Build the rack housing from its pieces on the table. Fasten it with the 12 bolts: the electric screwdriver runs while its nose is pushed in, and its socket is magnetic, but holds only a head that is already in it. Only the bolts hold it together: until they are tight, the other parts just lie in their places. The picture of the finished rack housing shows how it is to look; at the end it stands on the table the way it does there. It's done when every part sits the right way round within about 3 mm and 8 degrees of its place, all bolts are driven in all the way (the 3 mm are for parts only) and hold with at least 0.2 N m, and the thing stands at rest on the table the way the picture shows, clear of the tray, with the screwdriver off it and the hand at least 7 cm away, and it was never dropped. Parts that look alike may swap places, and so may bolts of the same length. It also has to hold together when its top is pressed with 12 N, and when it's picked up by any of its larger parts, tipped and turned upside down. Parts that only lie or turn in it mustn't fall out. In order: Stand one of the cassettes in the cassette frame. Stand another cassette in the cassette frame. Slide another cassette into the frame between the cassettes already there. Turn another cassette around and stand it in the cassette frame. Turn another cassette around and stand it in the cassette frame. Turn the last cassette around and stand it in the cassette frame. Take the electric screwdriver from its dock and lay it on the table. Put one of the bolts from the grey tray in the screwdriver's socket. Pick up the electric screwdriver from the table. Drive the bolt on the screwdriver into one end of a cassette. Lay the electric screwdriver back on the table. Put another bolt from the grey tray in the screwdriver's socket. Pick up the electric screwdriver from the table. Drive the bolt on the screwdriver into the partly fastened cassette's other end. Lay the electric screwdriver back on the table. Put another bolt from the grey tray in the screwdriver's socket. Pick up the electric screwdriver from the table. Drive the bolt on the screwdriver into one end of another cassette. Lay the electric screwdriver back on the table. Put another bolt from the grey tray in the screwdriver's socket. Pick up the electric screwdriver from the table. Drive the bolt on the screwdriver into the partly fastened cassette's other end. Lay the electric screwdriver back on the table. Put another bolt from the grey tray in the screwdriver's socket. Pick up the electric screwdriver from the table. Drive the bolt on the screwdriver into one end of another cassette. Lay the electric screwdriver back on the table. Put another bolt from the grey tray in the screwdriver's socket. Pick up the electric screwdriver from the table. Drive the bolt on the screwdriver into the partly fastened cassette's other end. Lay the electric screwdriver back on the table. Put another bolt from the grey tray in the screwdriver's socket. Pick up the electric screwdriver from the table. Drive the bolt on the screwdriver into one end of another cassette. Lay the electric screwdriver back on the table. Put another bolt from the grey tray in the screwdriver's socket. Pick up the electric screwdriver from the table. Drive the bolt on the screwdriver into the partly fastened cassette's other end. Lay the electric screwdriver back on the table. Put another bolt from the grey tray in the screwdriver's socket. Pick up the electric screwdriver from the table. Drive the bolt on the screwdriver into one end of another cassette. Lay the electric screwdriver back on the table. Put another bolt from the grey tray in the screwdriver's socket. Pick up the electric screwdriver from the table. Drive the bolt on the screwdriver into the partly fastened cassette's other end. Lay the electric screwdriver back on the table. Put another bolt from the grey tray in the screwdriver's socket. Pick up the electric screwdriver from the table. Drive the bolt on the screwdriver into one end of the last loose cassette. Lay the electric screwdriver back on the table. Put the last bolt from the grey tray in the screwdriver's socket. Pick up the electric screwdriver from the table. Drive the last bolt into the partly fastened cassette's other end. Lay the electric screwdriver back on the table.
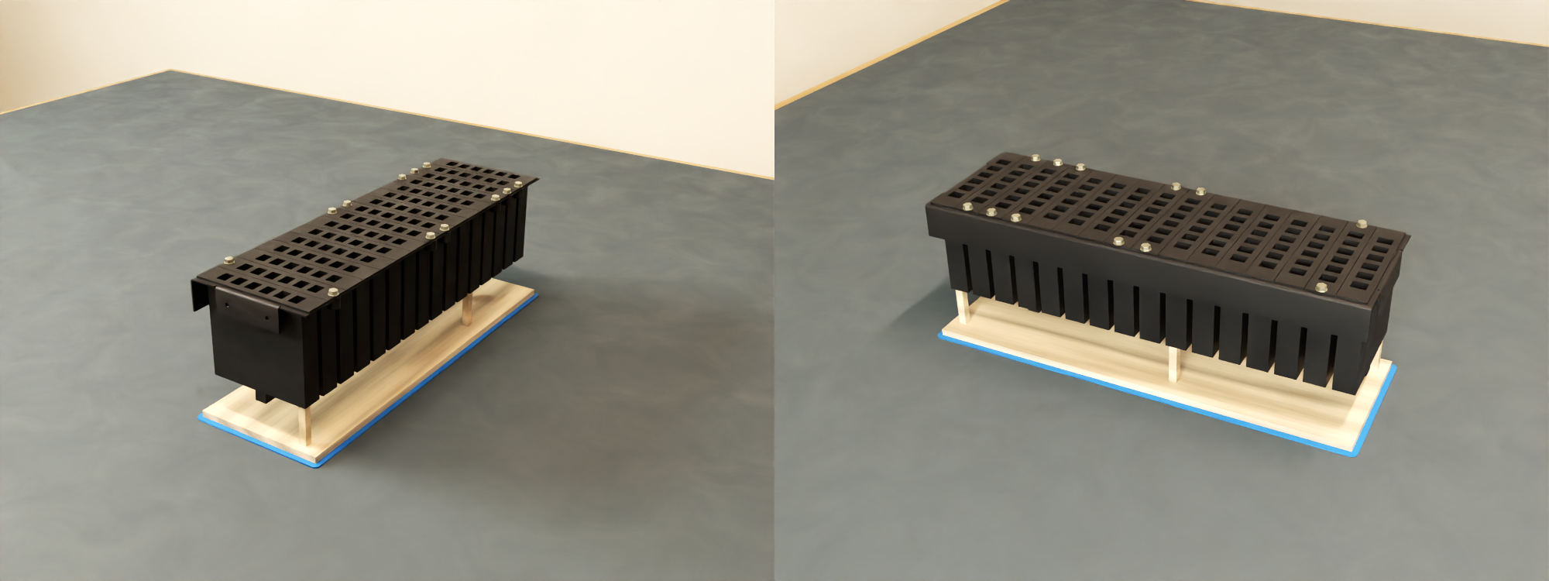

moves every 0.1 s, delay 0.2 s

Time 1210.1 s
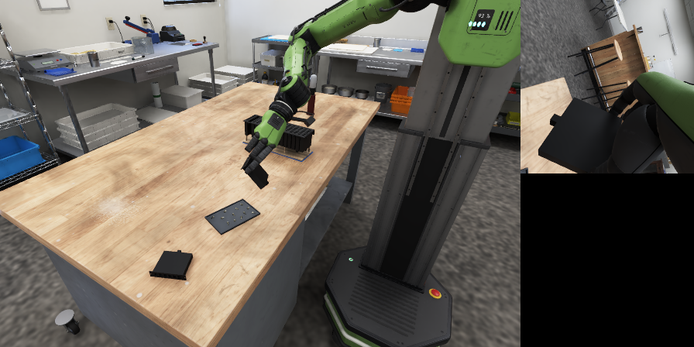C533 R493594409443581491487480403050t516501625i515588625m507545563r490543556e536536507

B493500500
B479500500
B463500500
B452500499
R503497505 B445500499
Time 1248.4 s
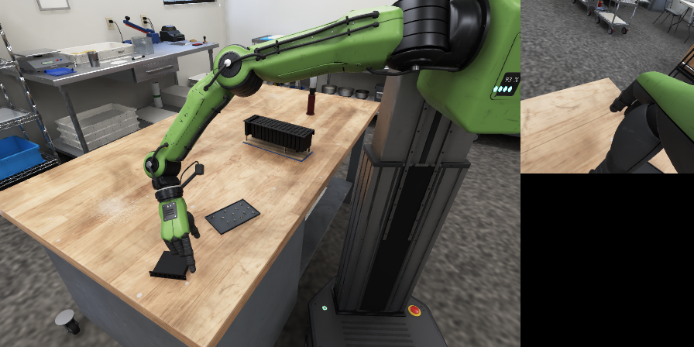C533 R456635376525597500506499400067t515491624i515602625m507544574r490540566e487538413

R488503496501504506500
R494501497
hold
hold
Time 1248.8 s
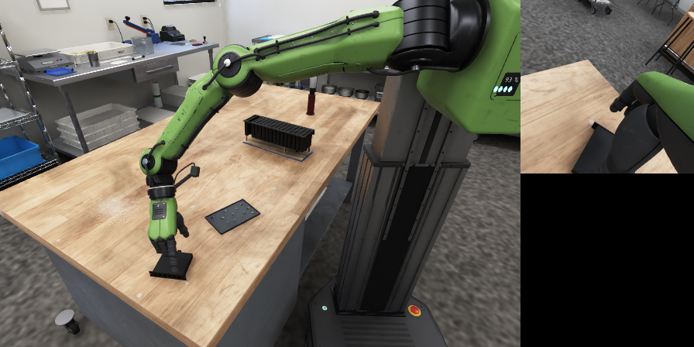C533 R449636376516599502497503400067t515491624i515602625m507544574r490540566e487538412

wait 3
Rt500499500i502502500m499501512
Rt500498499i505503499m498513533
Rt500498499i507503499m499544546
Ri506503499m501557536
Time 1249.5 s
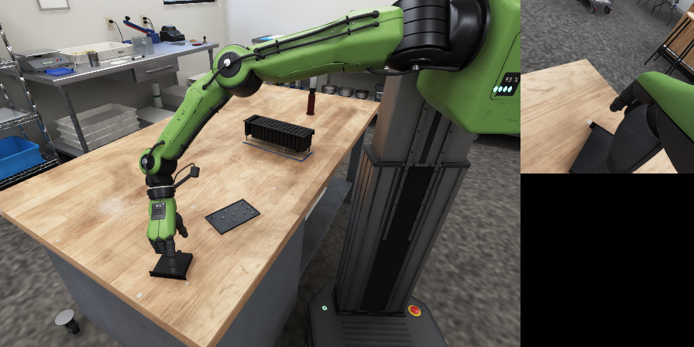C533 R448636375516599502497503400068t515490624i516603625m506543582r490540566e487538412

Rt500499500i504502500m502547516
Rm501524502
Rm500509499
hold
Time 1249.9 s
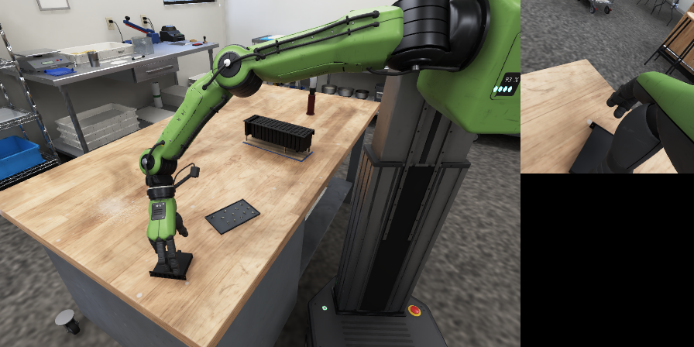C533 R448636375516599502497503400096t515488623i524607624m506601626r490540566e487538412

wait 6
R500501500t500501500m500499500
R501504500500502501500t500503501i500498501m500497501r500500499
R501508500499504501500t500505502i500496502m500496501r500500498
R501511501498506501500t500502501i500497501m500498500r500500501
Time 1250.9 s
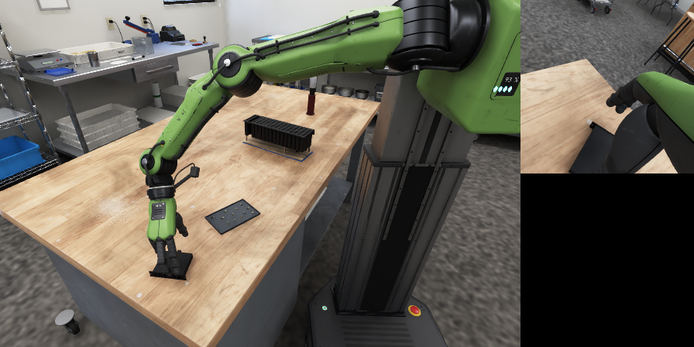C533 R448636375516599502497503400096t515488623i524606624m506606625r490540566e487538412

R501513502498507501500r500500501
R502514501499505503500t500499500
R502514499500503506500
R501513498501501506500
